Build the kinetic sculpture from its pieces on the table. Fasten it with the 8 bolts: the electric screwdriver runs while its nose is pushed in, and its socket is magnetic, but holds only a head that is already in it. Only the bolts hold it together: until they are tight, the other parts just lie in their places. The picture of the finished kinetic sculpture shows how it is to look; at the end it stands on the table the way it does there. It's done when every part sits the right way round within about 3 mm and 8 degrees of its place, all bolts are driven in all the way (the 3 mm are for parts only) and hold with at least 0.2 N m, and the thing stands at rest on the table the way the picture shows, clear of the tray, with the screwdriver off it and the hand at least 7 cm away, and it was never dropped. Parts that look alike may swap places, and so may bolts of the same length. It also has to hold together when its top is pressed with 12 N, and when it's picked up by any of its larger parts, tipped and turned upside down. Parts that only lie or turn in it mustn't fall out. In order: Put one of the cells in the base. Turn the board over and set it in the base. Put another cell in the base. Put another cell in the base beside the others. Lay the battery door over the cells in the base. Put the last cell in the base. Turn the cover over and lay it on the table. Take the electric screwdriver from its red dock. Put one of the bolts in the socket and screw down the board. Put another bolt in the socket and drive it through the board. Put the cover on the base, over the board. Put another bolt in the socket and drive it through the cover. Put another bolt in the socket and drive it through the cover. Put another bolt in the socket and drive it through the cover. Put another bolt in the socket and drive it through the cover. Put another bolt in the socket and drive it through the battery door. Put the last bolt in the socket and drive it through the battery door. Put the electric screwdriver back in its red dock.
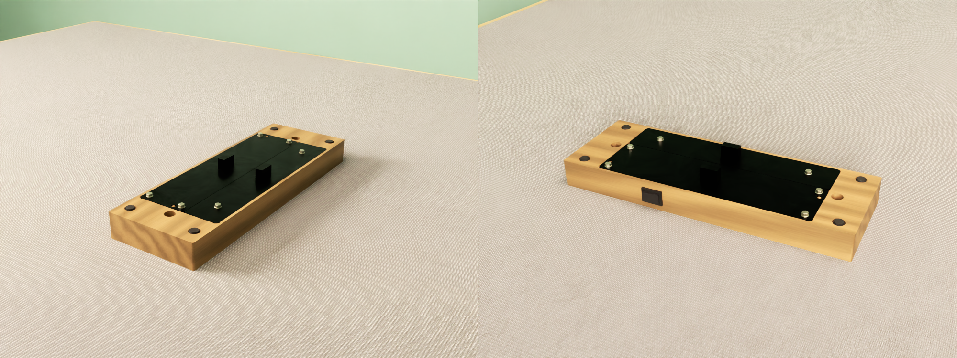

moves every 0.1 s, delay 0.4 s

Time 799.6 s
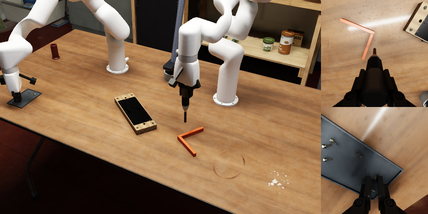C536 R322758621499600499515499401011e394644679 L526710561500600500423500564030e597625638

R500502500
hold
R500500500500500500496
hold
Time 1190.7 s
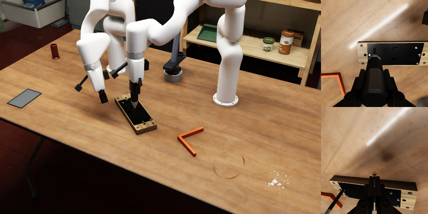C536 R434742597525595480468528590002e435625692 L472715575495600498457500590030e568625622

R496492503483470503500 L476458510507527514500
R497490502482470503500 L473458512506530517500
R498491503481470504500 L473458511505531519500
R497491503480471505500 L472461511504529519500
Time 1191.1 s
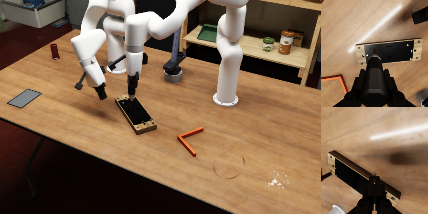C536 R433738598534590472431544557002e436624696 L469705577489599502469494595030e570624622

R496491503480472505500 L468471513503522516500
R496491503479472506500 L469485514501515511500
R496491503478473506500 L480501511500508506500
R497491503478474507500 L491509504
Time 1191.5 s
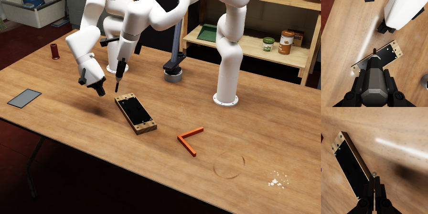C536 R431734599542584465413548510002e437623699 L458687582470594519515485598030e570624621

R496491503478475507500
R496490503477475507500
R495490503477477507500
R497489503481482506500
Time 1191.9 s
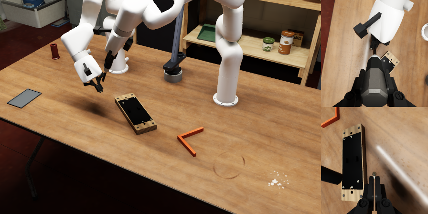C536 R430730600550576459415535461002e437623702 L448683587462589527535487593030e565625621

R497490502488489504500 L500500500
R498493501495495502500
R499497500
hold
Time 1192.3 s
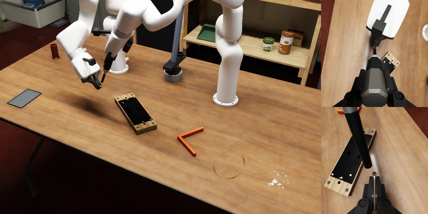C536 R428726602557568454432508427002e436623703 L447684587462589527535487593030e565625621

hold
hold
hold
hold
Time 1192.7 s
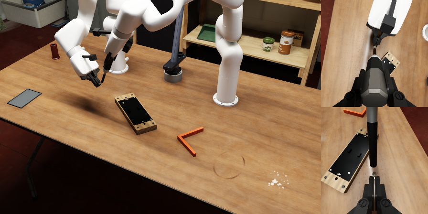C536 R428724602558566453437500422002e437623705 L447684587462589527535486593030e565625621

hold
hold
hold
R500500500499499500500
hold
R499500500500500500500
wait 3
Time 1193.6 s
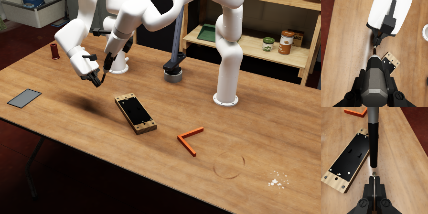C536 R428724602559566453438500422002e437623705 L447684587462589527535486593030e565625621

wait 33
L499500500
L498501501
L496502502
L496502502
R500499500 L497502502
L498501501
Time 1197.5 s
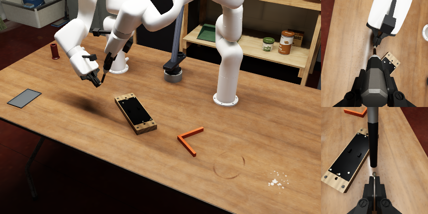C536 R428724602559566453437500422002e437623705 L447685587462589527535486593030e565625621

hold
L499500501
L499500501
L499501501
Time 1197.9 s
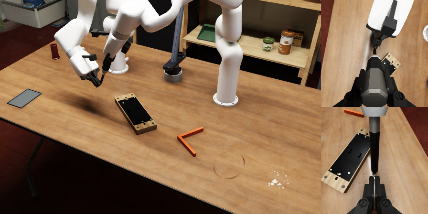C536 R428724602559566453437500422002e437623705 L445686588462589527535486593030e563626620

L500501501502496499500
L500501500504489497500
L500501500506485496500
L500500500506483495500
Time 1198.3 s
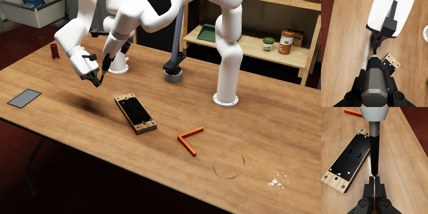C536 R428724602559566453437500422002e437623705 L445686588462588527535486593030e563626621

L500499500506483495500
L500499501506483495500
L500499500506483495500
L500499500506483495500
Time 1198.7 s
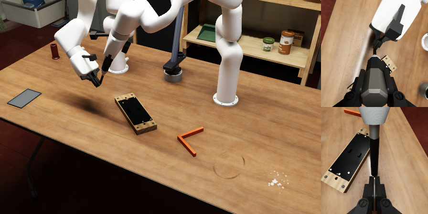C536 R428724602559566453437500422002e437623705 L445687588462588527519479596030e563626621

L500499500506483495500
L500499501506483495500
L500499501506483495500
L499499501506483495500
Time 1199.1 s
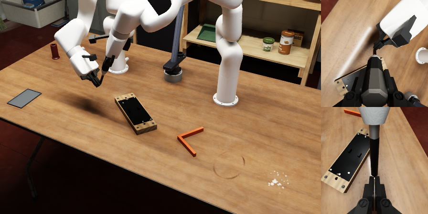C536 R428724602559566453437500422002e437623705 L445687589462589525493470595030e564626621

L499499501506483495500
L499499501506483495500
L499500500506483496500
L499500500506483496500
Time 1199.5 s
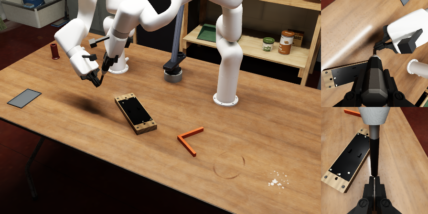C536 R428724602559566453437500422002e437623705 L445686589463590524467463587030e564626621

L500500500505487496500
L500500500502494498500
hold
hold
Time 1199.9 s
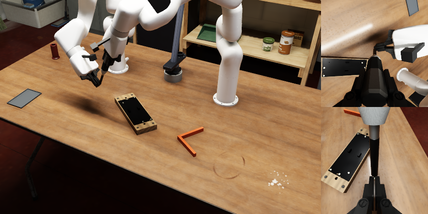C536 R427724602558566453437500422002e437623705 L444686589463590522444459572030e563626621

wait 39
L500499500
L501498500
L501497499
hold
hold
hold
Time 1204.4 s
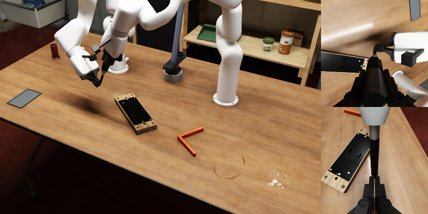C536 R428724602559566453437500422002e437623705 L444686589464591522437459565030e563626621

hold
R500501501
hold
hold
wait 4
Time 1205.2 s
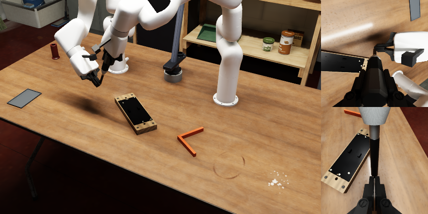C536 R428723602559566453437500422002e437623705 L444686589464591522437459565030e563626621

hold
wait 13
L500500501
hold
hold
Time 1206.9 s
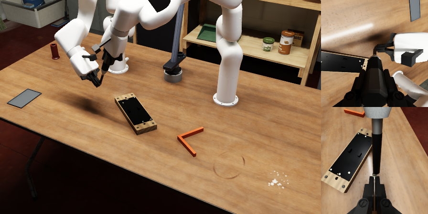C536 R428724602559566453437500422002e437623705 L445686588464591522436459565030e563626621

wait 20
L499499500501499500500
L499499501503493498500
L499499501505487496500
L499499501505484496500
L500500500506483495500
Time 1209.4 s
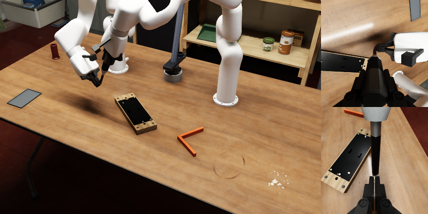C536 R428724602559566453437500422002e437623705 L444686589464591522437459566030e563626621

L500500500506483495500
L500500499506483495500
L500499500506483495500
L500499499506483495500
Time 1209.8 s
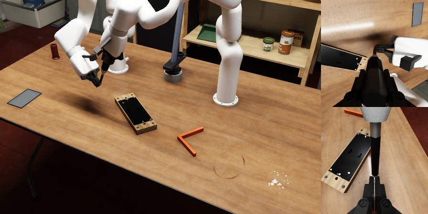C536 R428724602559566453437500422002e437623705 L444686589465591522425459552030e563626621

L499499500506483496500
L499499500506483496500
L499499501506483495500
L499499500506483495500
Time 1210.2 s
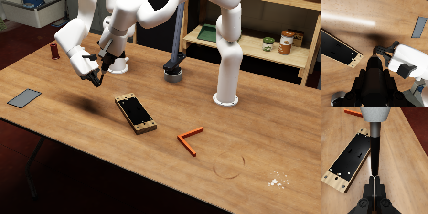C536 R428724602558566453437500422002e437623705 L444686589466592521412461527030e562626621

L499500500506484495500
L499500500506483495500
L499499501506483495500
L499499501506484496500
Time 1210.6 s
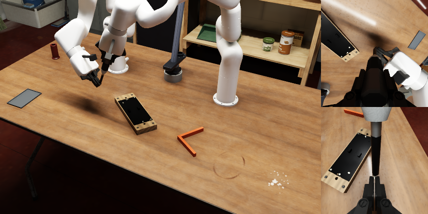C536 R428724602559566453437500422002e437623705 L444686589468592521406467501030e561626621

L500499500504490498500
hold
L501499500500499500500
hold
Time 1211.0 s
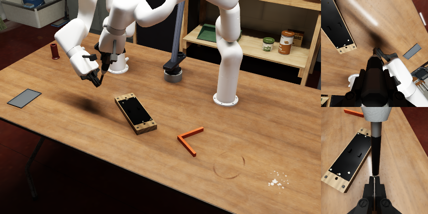C536 R428724602559566453437500422002e437623705 L444686589469593521407475474030e560627621

L500499500
hold
hold
hold
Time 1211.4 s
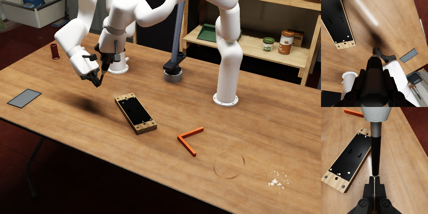C536 R428724602559566453437500422002e437623705 L444685589469593521409478465030e560627621

hold
hold
hold
hold
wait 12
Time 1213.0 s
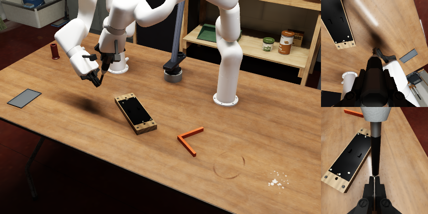C536 R428724602559566453437500422002e437623705 L444685589469593521409478465030e560627621

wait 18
L500499501
L501499501
hold
L500500501
L500501501
L500502501500501500500
L500501500498507502500
L500501500495514504500
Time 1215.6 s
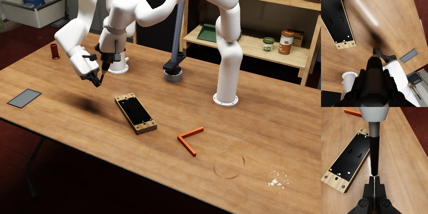C536 R428724602559566453437500422002e437623705 L444685590469593521409478465030e560627621

L501500500494517505500
L501499500494517505500
L500499500494517504500
L500499500494517504500
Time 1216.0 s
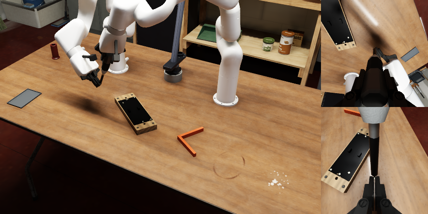C536 R428724602559566453437500422002e437623705 L444686590469593521407476471030e560627621

L500499500494517505500
L501499500494517505500
L501500500494517505500
L500500500494517505500
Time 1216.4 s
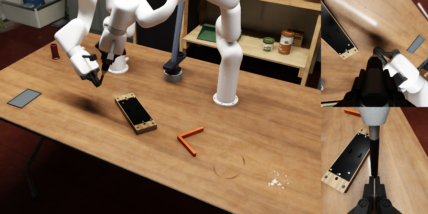C536 R428724602559566453437500422002e437623705 L444686590468592521405468498030e561626621

L500500500494517505500
L500500500494517504500
L500500500494517505500
L500500500494517505500
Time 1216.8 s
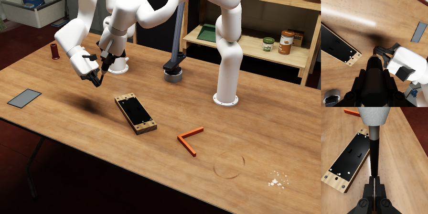C536 R428724602559566453437500422002e437623705 L444686590466592521411462525030e562626621

L501499501494517505500
L501499501494516504500
L501499500497510503500
L501499499499504501500
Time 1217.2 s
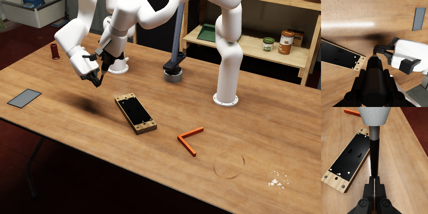C536 R428724602558566453437500422002e437623705 L444686590465591522423459549030e563626621

hold
hold
hold
hold
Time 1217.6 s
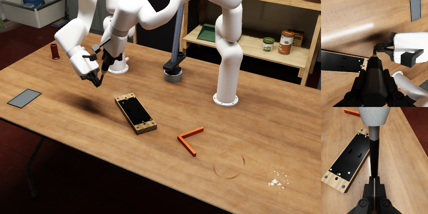C536 R428724602559566453437500422002e437623705 L444686590464591522436459565030e563626621

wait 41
R500500500500500500514
R500500500500500500503
R497498502 L502495499
R494495505 L504489497
R492491508503503497500 L514490491498502499500
R493489509507509492500 L527501484493506496500
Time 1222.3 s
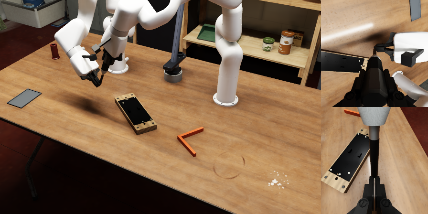C536 R428724602559566453437500422004e437623705 L444686590464591522436459565030e563626621

R495489508511515486500 L537519482490509492500
R497493505515519482500 L539531483487513490500
R499495503517520480540 L539539484486515488500
R499495502518520479540 L537543484486515486500
